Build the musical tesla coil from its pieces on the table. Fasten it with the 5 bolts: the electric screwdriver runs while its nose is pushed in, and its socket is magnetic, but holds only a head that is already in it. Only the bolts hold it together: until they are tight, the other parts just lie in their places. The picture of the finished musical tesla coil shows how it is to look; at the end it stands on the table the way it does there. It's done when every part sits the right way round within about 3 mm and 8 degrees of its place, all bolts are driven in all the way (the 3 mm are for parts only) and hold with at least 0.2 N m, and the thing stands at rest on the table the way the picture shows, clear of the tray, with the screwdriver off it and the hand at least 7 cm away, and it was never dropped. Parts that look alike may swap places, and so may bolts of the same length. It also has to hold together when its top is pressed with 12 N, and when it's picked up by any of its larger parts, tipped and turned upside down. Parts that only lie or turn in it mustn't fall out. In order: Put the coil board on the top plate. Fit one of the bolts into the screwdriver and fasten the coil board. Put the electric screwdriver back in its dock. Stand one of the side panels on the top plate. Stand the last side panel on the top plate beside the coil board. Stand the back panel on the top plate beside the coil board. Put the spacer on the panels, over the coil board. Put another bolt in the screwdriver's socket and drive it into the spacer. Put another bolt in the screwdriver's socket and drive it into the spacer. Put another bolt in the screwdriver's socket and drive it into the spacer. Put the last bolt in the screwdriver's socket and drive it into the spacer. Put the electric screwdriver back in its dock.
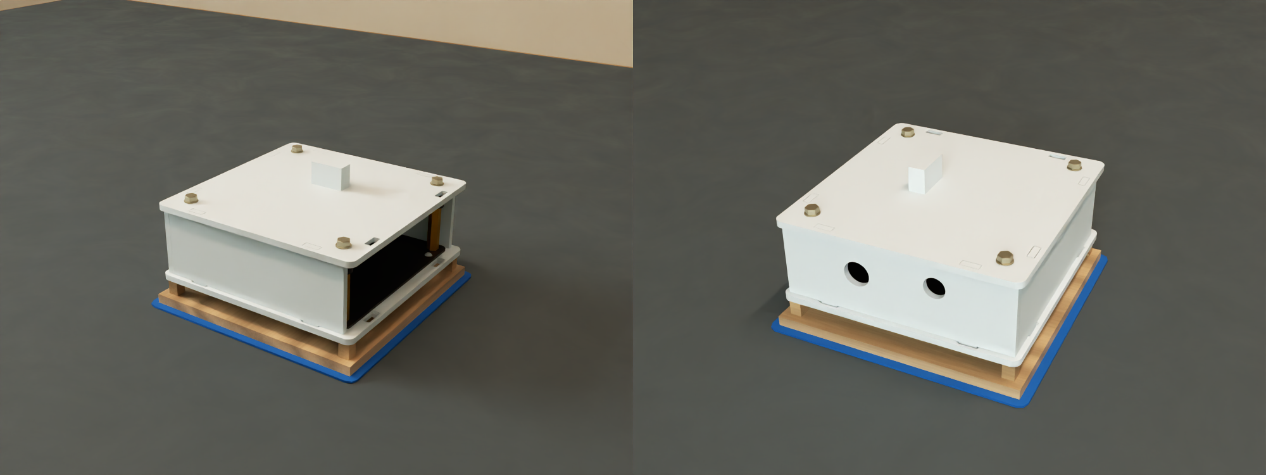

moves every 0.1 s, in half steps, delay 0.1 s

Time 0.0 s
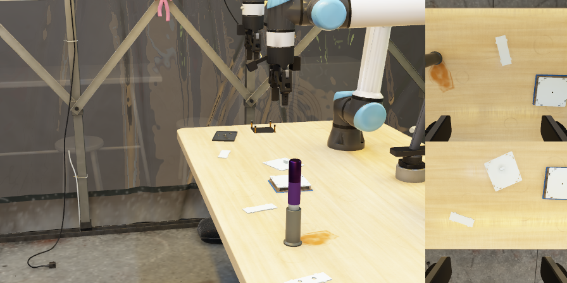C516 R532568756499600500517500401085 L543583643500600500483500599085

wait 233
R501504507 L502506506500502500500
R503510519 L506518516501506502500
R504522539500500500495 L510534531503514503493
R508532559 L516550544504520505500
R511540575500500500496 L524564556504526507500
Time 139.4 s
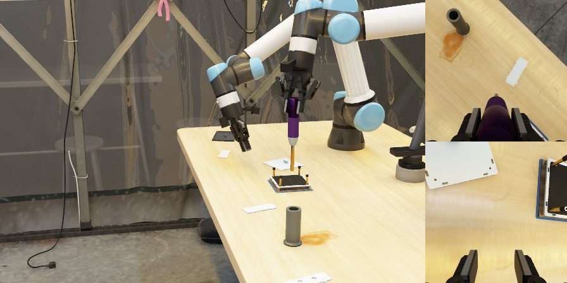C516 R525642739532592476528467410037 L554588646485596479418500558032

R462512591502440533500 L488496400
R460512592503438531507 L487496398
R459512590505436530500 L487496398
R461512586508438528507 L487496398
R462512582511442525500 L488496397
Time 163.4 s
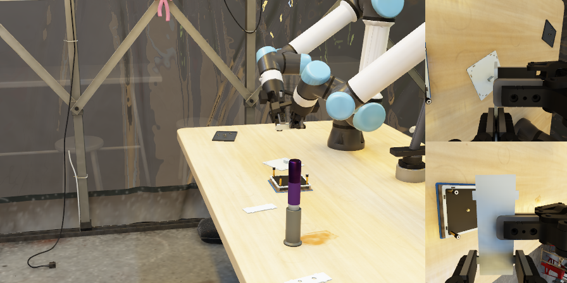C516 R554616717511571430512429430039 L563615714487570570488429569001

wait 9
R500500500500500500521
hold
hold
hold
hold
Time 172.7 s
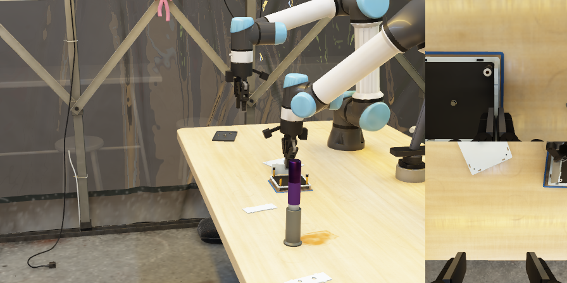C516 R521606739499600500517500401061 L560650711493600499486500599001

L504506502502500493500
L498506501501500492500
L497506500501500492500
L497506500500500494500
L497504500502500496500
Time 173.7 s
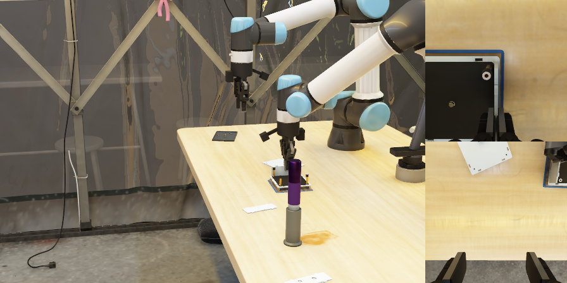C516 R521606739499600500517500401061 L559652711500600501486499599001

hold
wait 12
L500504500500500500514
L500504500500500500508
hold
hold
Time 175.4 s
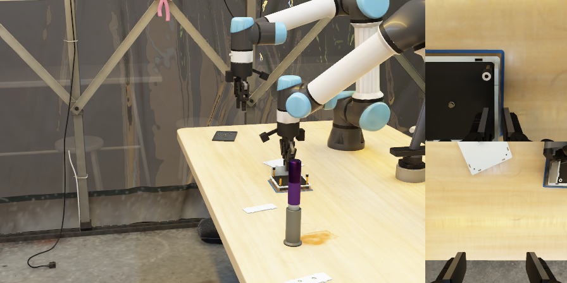C516 R521606739499600500517500401061 L559652711501600501486499599014

hold
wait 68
L500492500
L500478500
L500460500
L500446500
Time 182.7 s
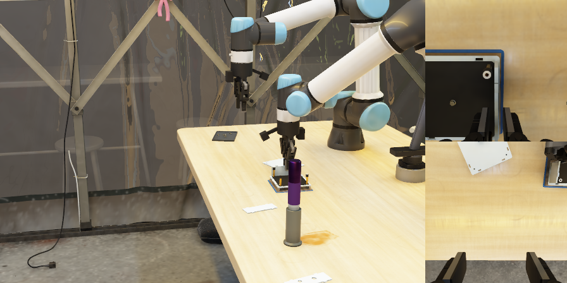C516 R521606739499600500517500401061 L559650711500600501486499599014

L490450482499498498506
L473474450499494498500
L459496424500490500512
L454506416500490500500
L453510411500490500507
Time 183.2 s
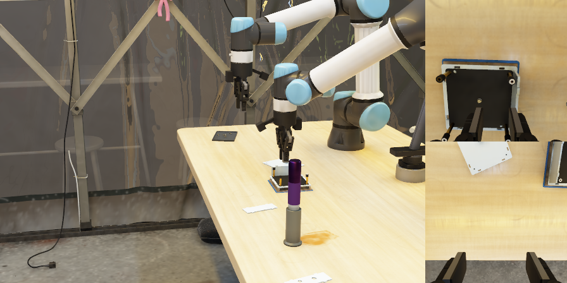C516 R521606739500600500517500401061 L554641701500600501482499598025

L453512411500490500500
L454510416498490501506
L454510416498490501500
L456512414500490500507
L456512414500490500500
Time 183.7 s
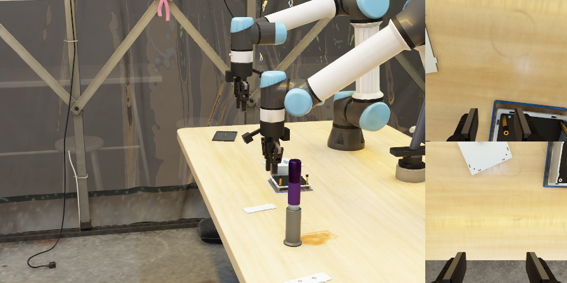C516 R521606739499600500517500401061 L541644677500600501473499596037

L454512416498490501507
L453510417498490501500
L455508420497490500507
L459508424497490500500
L469506442498492501500
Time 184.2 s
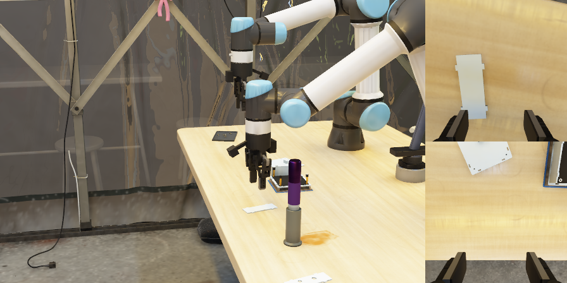C516 R521606739499600500517500401061 L529647654500600501464499593056

L478506459
L489502478500498500500
hold
L499500498
hold
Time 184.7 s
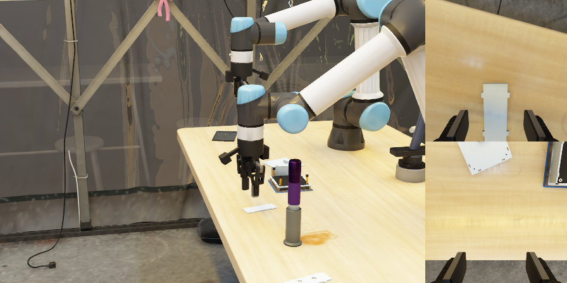C516 R521606739499600500517500401061 L524648644500600501460499591056

hold
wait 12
L500500500500500500497
L500508500
L500522500500500500493
L500538500
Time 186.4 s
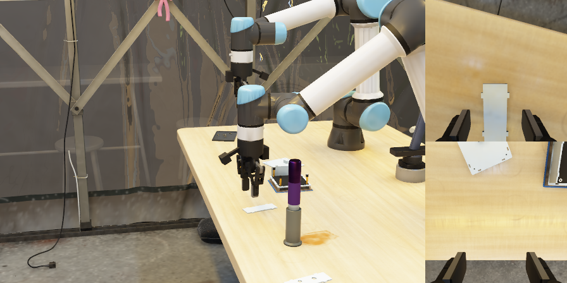C516 R521606739499600500517500401061 L523648644500600501460499591053

L500550500
L502548499
L502536499
L500520500
L500508500
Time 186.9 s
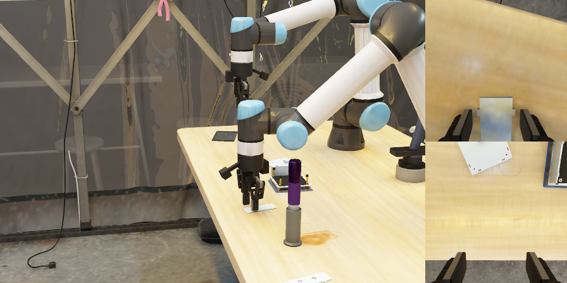C516 R521606739499600500517500401061 L524659644500600501460499591049

hold
hold
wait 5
L500502500
L498504501
L498506501
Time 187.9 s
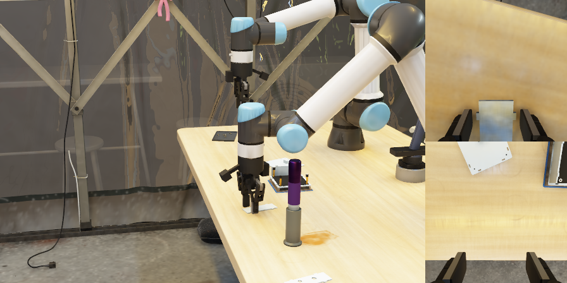C516 R521606739499600500517500401061 L524661644500600501460499591049

L500504500
L500500500
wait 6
L502500499
L502498499500500500495
hold
hold
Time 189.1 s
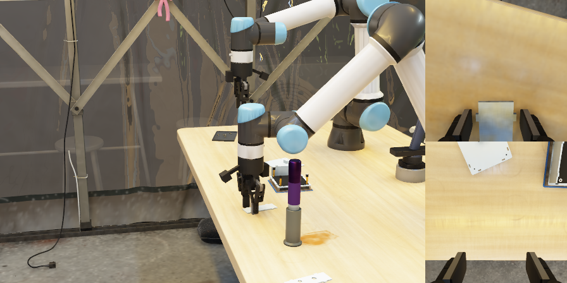C516 R521606739499600500517500401061 L524661644500600501460499592048

hold
L500500500500500500491
hold
L500502500500500500492
hold
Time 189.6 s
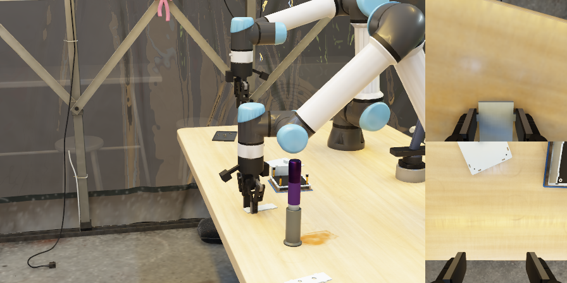C516 R521606739499600500517500401061 L524661644500600501460499591040

hold
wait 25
R503500497 L500496500
R511500488494500500500 L500482500
R520500477489500499494 L501464502501500502500
R532500467483500496500 L508442509504500502500
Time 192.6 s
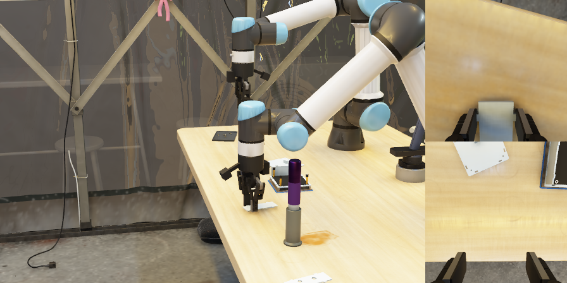C516 R523606738500600497517497402061 L524658644500600501460499591039

R543500458478500495494 L521432519511504501500
R552500450475500495500 L537428534522508505500
R555498445472500495495 L550436547531510505500
R560500441471500496500 L558438556538510507500
R562500440469498495494 L562444557541512507500
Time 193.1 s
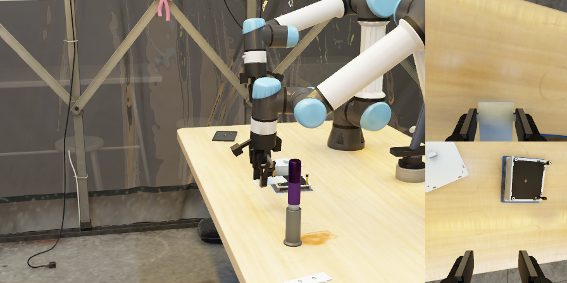C516 R536606725504597476517476404046 L533641653496598518465481592039

R563498438469498495500 L565442560540512510500
R562498440469500495494 L563444559539512509500
R562498440468500493500 L565444560540512510500
R560498441468500493495 L562446557539512512500
R558500442469500495500 L558448553536510511500
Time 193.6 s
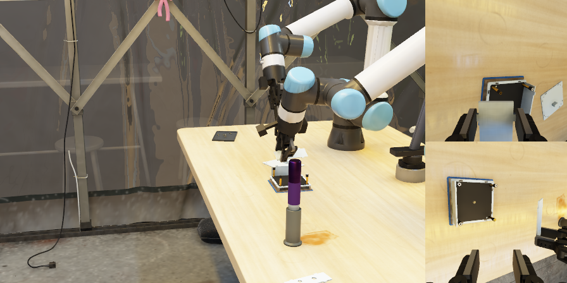C516 R553606708508586450516449415030 L550625669490584553479446582039

R553502445472500495495 L550456547532510510500
R547508447476500497500 L537468534524508506500
R538516449480500498500 L524480522515504503500
R531520453485500497500
R522524458487500498500
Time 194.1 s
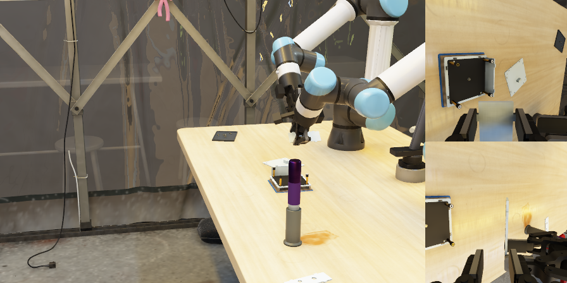C516 R566608693511574433514433427026 L561616678488571570487429570039

R516526463 L500500500
R511526470496500498500
R506522476
R504518483497500500500 L500500500501500502500
hold
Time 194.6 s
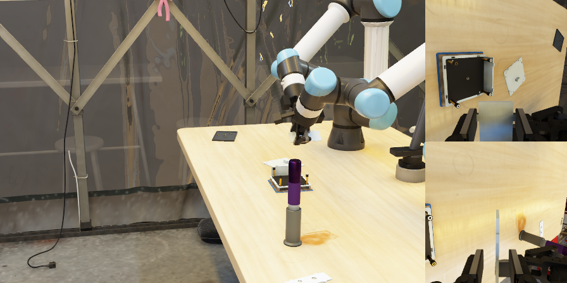C516 R569615685512571430513429431026 L561616678488570570487429569039

R500502497
hold
hold
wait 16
R500500500500500500490
hold
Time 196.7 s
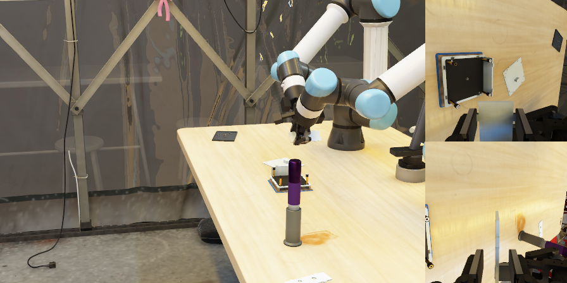C516 R569615684512570430513429431026 L561616678488570570488429569039

R500498497500500500474
hold
hold
L498500501500500500500
hold
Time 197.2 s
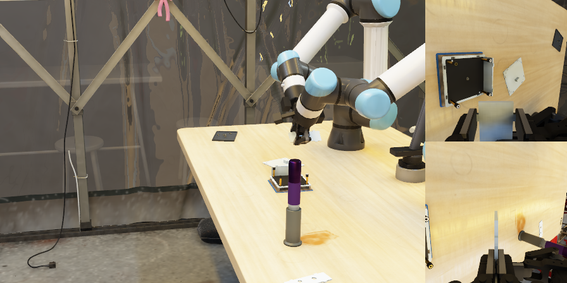C516 R569615684512570430513429431002 L561616678488570570488429569039

hold
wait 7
L500500500500500500521
hold
hold
hold
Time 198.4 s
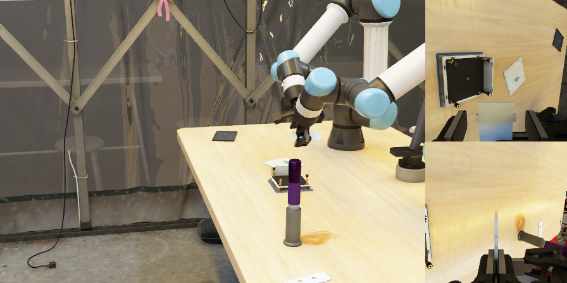C516 R569615684512570430513429431002 L561615678488570570488429569060

hold
hold
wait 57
L502490490
L505478478
L506464464
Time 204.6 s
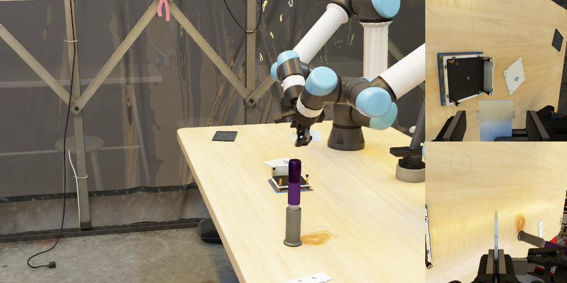C516 R569615684512570430513429431002 L561614677488570570488429569061

L507458449499500498500
L508466433495500497500
R500502500503500500500 L508478420492498497500
R496512501513500502500 L509490408488498495500
R493526501524502506500 L510498404486498493500
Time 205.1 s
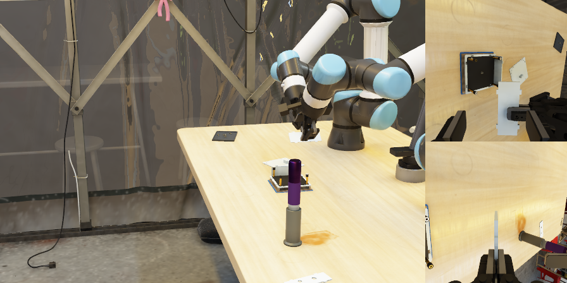C516 R569616684512571431513430430002 L563606659488573567486431571061

R491544502542504509500 L509502400486498493500
R490556503557504514500 L508502398485496492500
R487562503565506518500 L509502400484496493500
R484566503568506518500 L510502397484498493500
R484568503561506516500 L507504397484498493500
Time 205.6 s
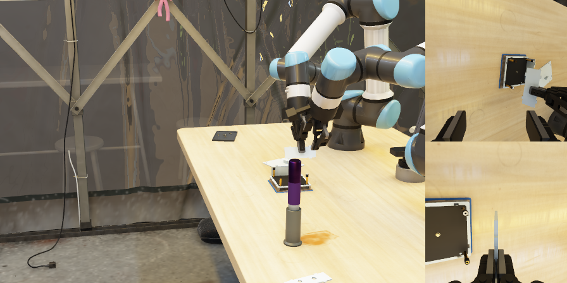C516 R566630684501595469516470406002 L565606632489581557480442579061

R488566502549504514500 L505504398484496493500
R493560501526502509500 L507504400485496495500
R497556500 L507504400485496495500
R498548501501500502500 L507506400484496493500
R500536500 L505508398484496493500
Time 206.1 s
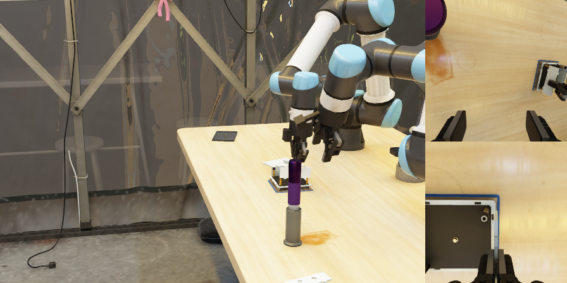C516 R563646684493600498515499401002 L567607605491589546474454585061

R500518500 L501512399484496493500
L495518402484496493496
L489528404483496496500
L483536406483494496500
L477542409482494494500
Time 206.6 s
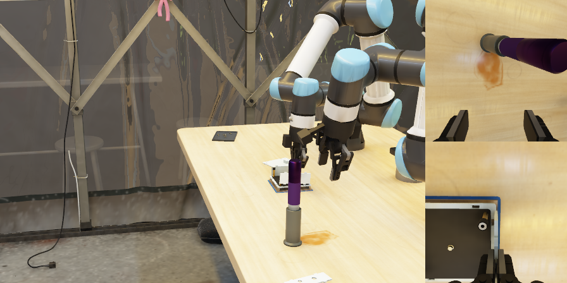C516 R563650684493600498515499401002 L566611578494594533469467589057

L471550414480494496500
L465556419480496496500
L462560427483496496500
L457564434485494497500
L454568437483494499500
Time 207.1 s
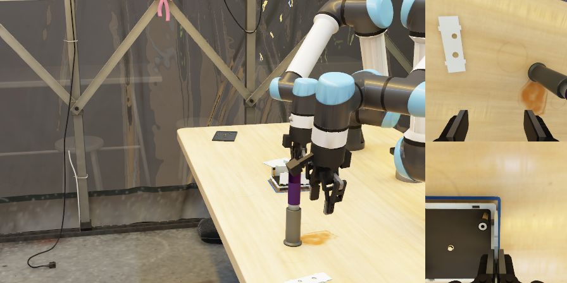C516 R563650684493600498515499401002 L557626556498598519464482591057

L452568441483494499500
L452568441482496497500
L457562447485496497500
L463554453486496499500
L470542465490496501500
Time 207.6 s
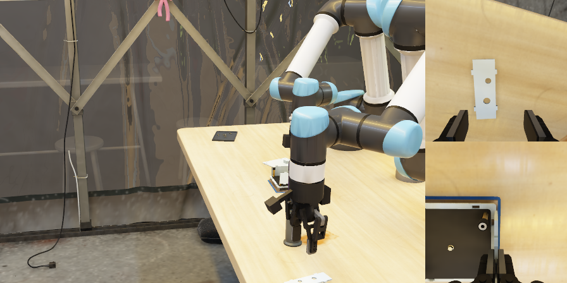C516 R563650684493600498515499401002 L546643541500600506459495591057

L479526476493498501500
L490514488
hold
hold
L498500501498500501500
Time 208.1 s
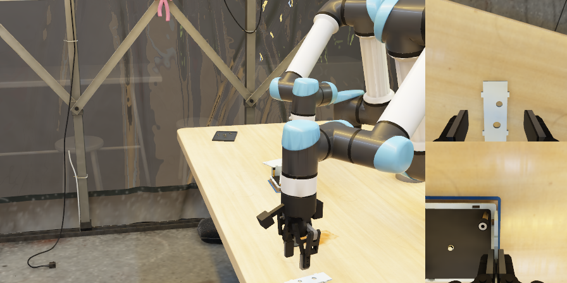C516 R563650684493600498515499401002 L542648536500600502458499591057

hold
hold
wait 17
R498500504
R498502507
R500506506
